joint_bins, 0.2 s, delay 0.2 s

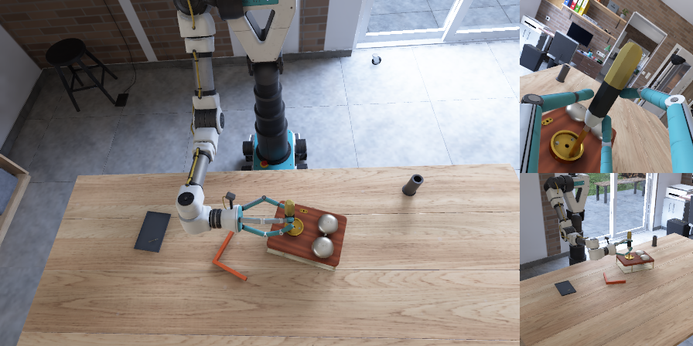R joints 32 1 1 73 90 -91 12, 621 71 952, 1 100 -1, 100 0 2, 44, tips 0 -28 199, 25 14 200, -25 15 200. Torso joints 399. Base. Camera 951 65 1808, -49 -9 -86, -2 100 -9

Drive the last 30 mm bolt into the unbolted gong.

128 128 128 128 128 128 128 30 128 128 127 127 127 127 130 126 127 128 128 128 128
